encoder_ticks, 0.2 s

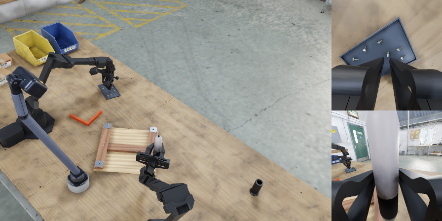R joints 67 -16 153 -131 57 -32, 311 -210 214, 89 46 -1, 46 -89 0, 32. L joints 8 32 79 0 69 134, 547 406 39, 1 0 -100, -80 -60 -1, 10. Camera -453 -778 1339, 59 43 -69, 66 -74 10
2812,1862,3783,561,2699,1685,32,2133,2413,2946,2047,2829,3577,10

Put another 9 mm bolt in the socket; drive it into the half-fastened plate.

2812,1862,3783,561,2699,1685,21,2133,2417,2956,2047,2816,3577,10
